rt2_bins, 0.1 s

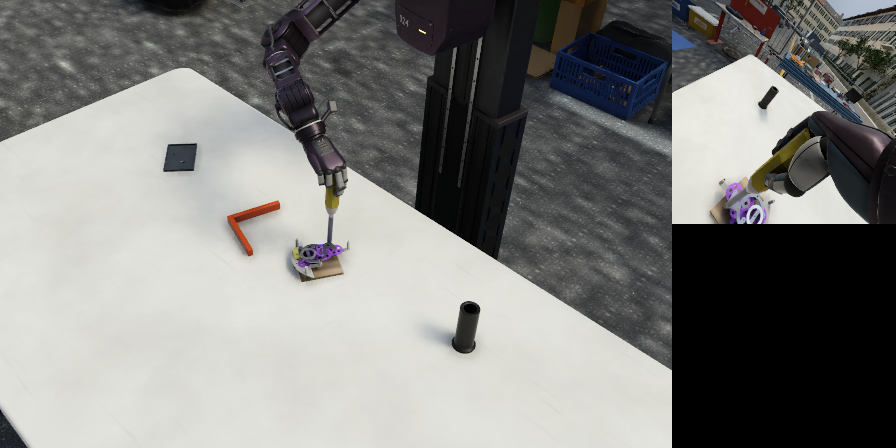R 431 146 204, -6 12 -99, 5 99 11, 21, tips 12 13 104, 19 45 106, 5 48 105, -8 36 47, -18 35 42. Base. Camera 1125 1114 1164, -44 -61 -66, -82 58 1

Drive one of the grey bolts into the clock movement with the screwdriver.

0 129 126 128 128 128 128 237 128 128 128 128 128 128 128 128 128 128 128 128 128 128 128 128 128 128
